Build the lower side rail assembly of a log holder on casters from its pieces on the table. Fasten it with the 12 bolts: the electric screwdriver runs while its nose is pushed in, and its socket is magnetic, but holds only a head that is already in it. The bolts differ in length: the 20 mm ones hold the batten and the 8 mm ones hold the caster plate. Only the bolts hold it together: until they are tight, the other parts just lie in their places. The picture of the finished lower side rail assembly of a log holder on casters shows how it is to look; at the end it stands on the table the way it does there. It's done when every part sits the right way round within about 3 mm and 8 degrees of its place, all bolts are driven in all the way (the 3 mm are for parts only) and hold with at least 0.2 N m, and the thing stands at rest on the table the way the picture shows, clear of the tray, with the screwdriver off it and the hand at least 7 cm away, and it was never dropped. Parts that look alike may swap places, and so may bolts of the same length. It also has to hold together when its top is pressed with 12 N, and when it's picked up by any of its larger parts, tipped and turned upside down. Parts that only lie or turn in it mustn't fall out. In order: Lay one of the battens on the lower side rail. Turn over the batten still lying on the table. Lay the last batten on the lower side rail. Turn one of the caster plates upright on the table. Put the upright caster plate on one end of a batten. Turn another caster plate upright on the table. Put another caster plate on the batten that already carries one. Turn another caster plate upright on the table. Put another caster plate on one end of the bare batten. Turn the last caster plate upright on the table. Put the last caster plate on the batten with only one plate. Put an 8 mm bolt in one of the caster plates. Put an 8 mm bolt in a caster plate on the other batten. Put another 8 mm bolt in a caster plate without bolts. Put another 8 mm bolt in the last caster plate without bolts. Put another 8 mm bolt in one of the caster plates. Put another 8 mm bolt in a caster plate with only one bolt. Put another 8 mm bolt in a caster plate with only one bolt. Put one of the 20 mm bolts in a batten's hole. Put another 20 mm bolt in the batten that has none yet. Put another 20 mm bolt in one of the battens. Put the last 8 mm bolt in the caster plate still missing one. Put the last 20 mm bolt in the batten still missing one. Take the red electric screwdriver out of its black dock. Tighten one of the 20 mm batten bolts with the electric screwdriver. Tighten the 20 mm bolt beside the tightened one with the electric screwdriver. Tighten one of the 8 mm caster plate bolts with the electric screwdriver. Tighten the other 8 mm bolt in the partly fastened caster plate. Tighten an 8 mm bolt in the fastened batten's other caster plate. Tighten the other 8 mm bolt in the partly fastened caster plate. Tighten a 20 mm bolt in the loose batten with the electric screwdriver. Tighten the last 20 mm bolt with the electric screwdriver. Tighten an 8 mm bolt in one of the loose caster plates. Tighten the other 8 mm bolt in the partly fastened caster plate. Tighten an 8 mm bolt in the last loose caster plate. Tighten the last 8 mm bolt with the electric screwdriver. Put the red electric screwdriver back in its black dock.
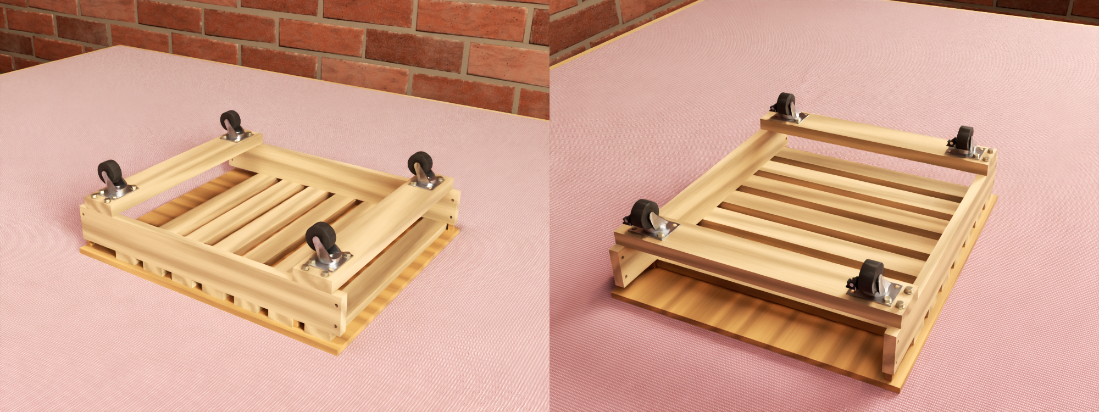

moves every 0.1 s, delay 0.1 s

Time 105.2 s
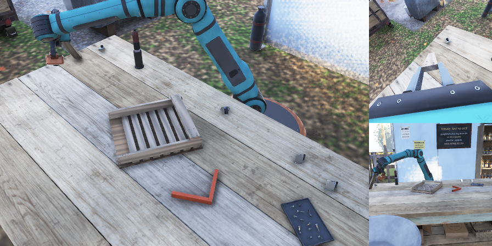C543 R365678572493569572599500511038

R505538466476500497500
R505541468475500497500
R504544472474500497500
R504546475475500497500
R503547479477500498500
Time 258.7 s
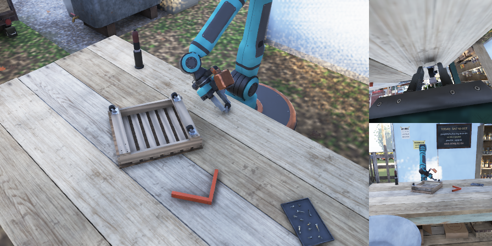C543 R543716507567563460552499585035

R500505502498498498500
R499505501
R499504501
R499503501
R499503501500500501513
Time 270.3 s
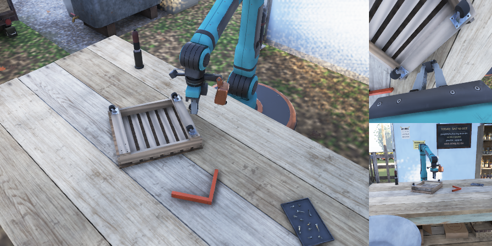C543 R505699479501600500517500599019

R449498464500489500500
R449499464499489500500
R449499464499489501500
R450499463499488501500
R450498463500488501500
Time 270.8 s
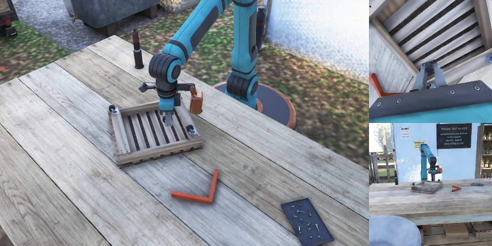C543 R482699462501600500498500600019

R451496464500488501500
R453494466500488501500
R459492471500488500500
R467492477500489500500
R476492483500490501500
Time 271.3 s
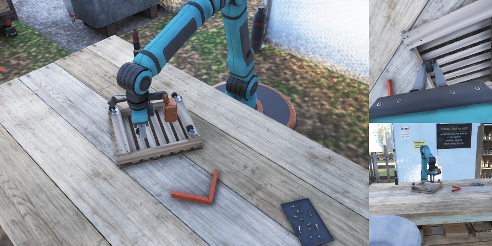C543 R461697448501600501479500598019

R482493488499491501500
R487495492499493500500
R491499495500496500500
R495502497
R499502499
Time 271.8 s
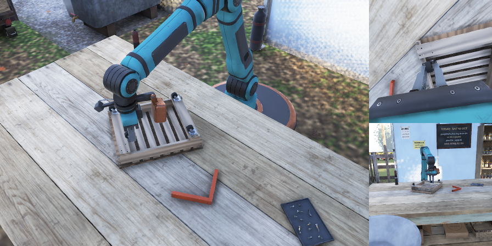C543 R455696443501600501470500595019

hold
hold
hold
R500499501
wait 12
R494502499
R485505496499500500500
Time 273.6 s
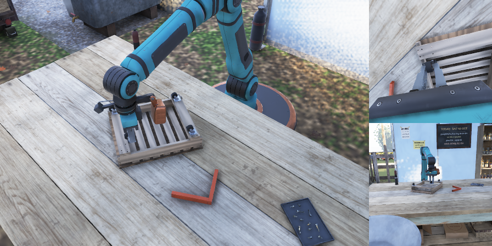C543 R455697443501600501470500595019

R481509494
R483509495
R489507497
R494506499500500501500
R498505500
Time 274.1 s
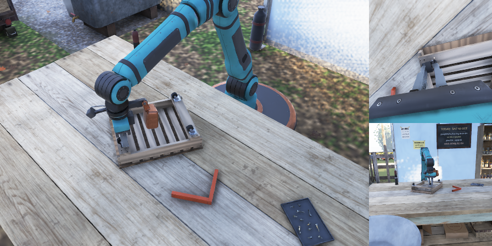C543 R448701441501600500470500595019

R500504501
R500502501
R500502501
hold
R501501501
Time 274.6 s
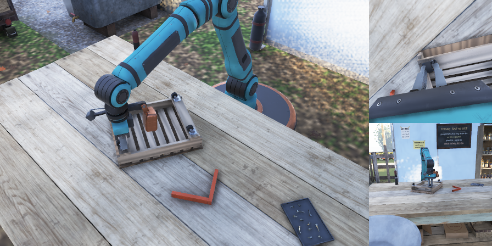C543 R448703441500600500470500595019

hold
R501500501
R500500501
hold
R500500501
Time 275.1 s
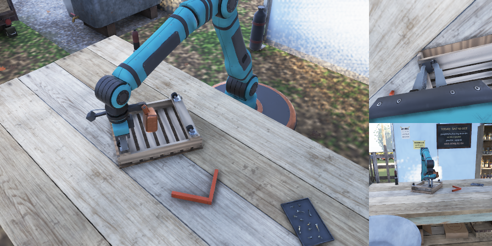C543 R448704441500600500470500595019

hold
R500500501
hold
R500501501
hold
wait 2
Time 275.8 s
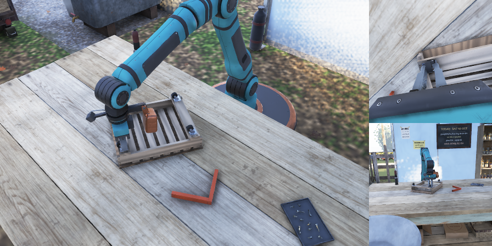C543 R447704441500600500470500595019

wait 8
R501500501500500500514
R501500501500500500511
hold
hold
hold
hold
R500498501
R500495501
R500491501
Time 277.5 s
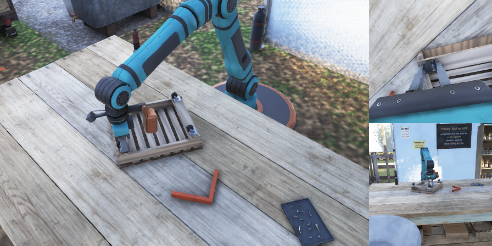C543 R447704441500600500470500595030

R501486501
R501482501
R500479501
R500480501
R500483501
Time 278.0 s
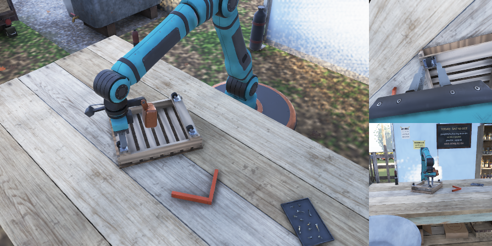C543 R448697441500600500470500595030

R500488500
hold
hold
R501499501
hold
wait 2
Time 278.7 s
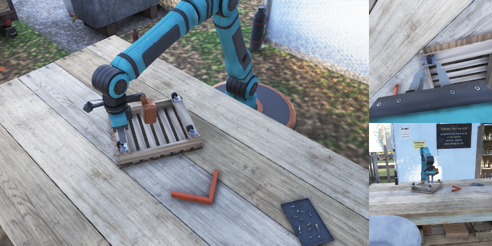C543 R448694441500600500470500595030

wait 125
R500498501
R500496500
R502493500500500500540
R504489499500500500540
R510487497500499500540
R521486491500499500539
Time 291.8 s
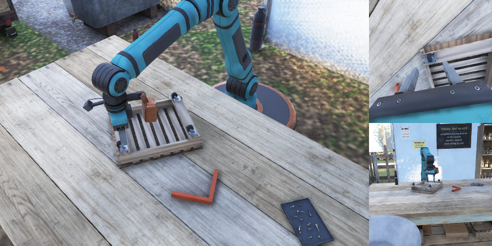C543 R449691440500600500470500595071

R533487484500498499500
R545488479500498499500
R551489476500497499500
R554492475
R554494474500497499500
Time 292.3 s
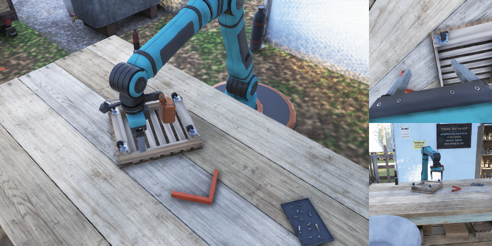C543 R468687431501600500466500594100

R554497474500497499500
R554497473500497499500
R554498474500498499500
R554498474500498499500
R554498475500497498500
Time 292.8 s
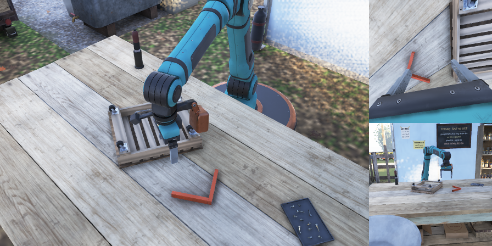C543 R493686418502600501463500593100

R554498475500497498500
R554499476500497499500
R554499475500497499500
R555499475
R554498474500498498500
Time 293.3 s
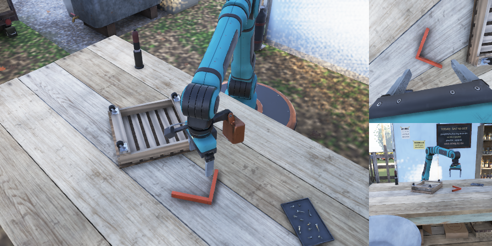C543 R518686405503600502459499591100

R554499474500498498500
R553500474500497499500
R554500474500497499500
R554499475500497499500
R554500474500497498500
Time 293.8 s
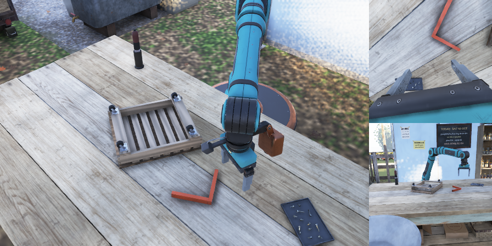C543 R542687393504600503455499589100

R553501474
R553504474500498499500
R552507474500497499500
R552511475500497499500
R548514477500497499500
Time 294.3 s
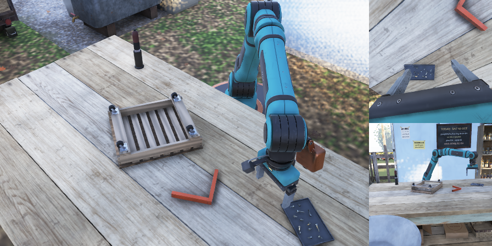C543 R566690380505600504452499587100

R540516482500498499500
R531514487500498498500
R522512491500498498500
R516508494500497499500
R511506496500497499500
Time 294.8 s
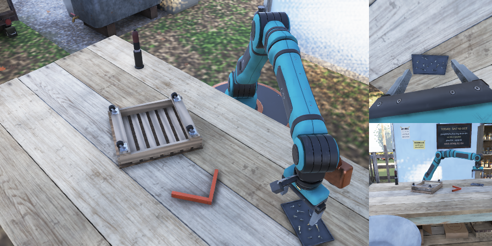C543 R580696373507600505448500586100

R508505497
R505505499500499499500
R503503500
R501501501500499500500
hold
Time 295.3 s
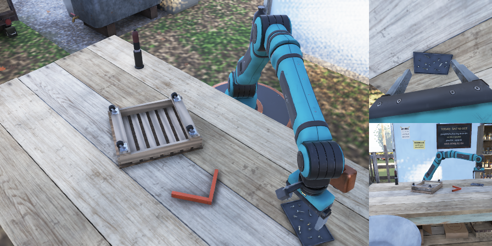C543 R583699372508600505447500585100

hold
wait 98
R500498502500500500491
R501498502501500498500
R502499501503501494491
R504503500506501489500
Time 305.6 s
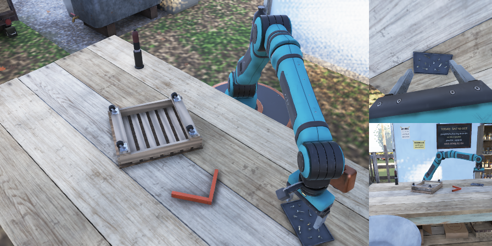C543 R583699372509599506446500584083

R507508500509502484491
R512514500512502479500
R518518501515502475491
R521520501516502473500
R521520501517503472491
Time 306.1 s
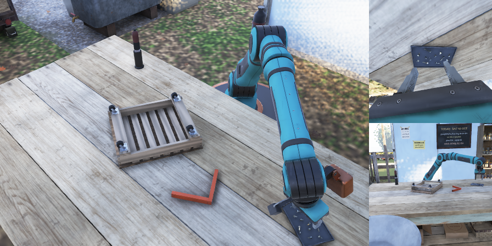C543 R588705372537590521449501586065

R516518501516503473500
R511516501514502476491
R505513501511502481500
R502510501508501486491
R501507501505501491500
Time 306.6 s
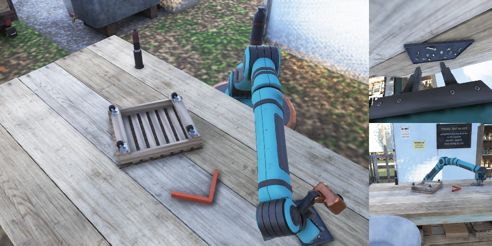C543 R594713371567564536452500588038

R500504502502500496491
R500502502
R500501502500500500492
R500500501
R500499501500500500492
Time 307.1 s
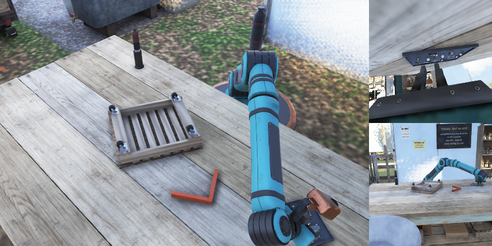C543 R594715372571559538453500588021

hold
hold
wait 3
R500498501500500500503
hold
R500498501500500500495
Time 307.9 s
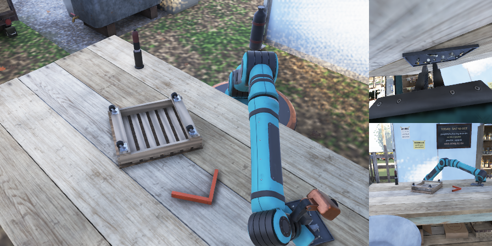C543 R594715372571559538453500588016

hold
hold
hold
R500499501
R500501501
R500503501
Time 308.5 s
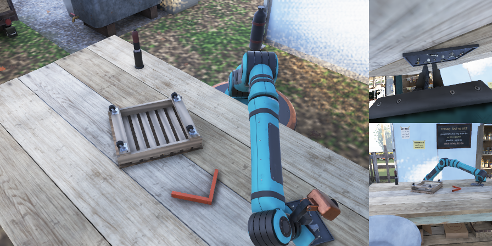C543 R594715371571559538453500588011

R500504501
R500504501
R500503501
hold
R500500501
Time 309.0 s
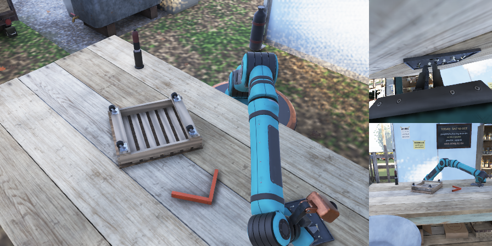C543 R594718371571559538453500588011

R500500501
hold
R500500502
hold
hold
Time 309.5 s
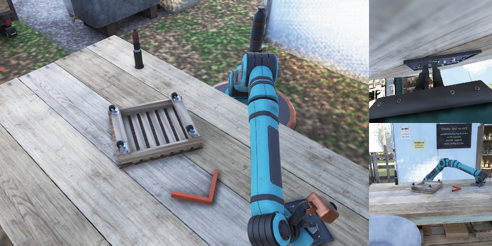C543 R594719372571559538453500588011

R500498501
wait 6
R500498501500500500497
hold
hold
R500498501500500500497
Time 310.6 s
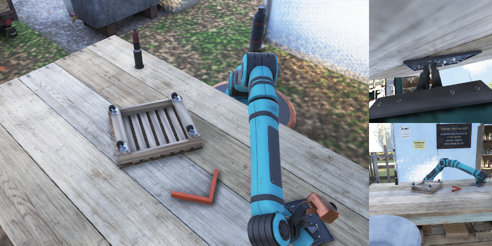C543 R594718371571559538453500588007

hold
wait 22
R500496502
R500494502
R497490503500502501500
R493488504500504502500
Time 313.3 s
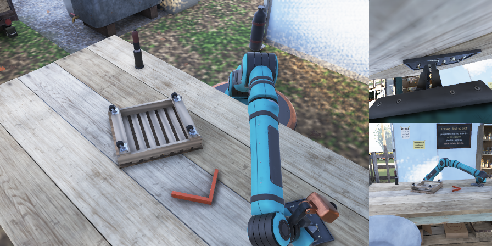C543 R594717372571559538453500588006

R483483508501507505500
R472479512503509507500
R461475516504512509500
R453476520504515511500
R447479523504516512500
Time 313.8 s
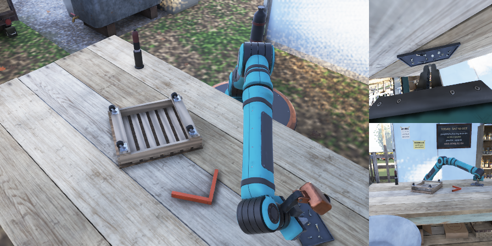C543 R583710376570565531466492594006

R445483525504516512500
R443489525505516512500
R443492525505516513500
R443493524505515513500
R443494524504515513500
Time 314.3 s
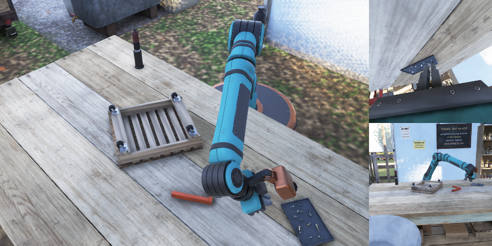C543 R557704387563575519493480598006

R442495524504515512500
R443495524504516512500
R442495524505516513500
R442495524505516513500
R442496524505516513500
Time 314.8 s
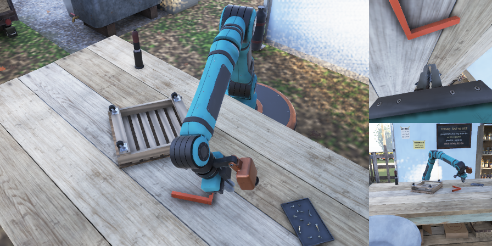C543 R531702398551585511522474594006

R442496523504516513500
R442496523504515513500
R442495523505515512500
R442495524505516512500
R443495524505516513500
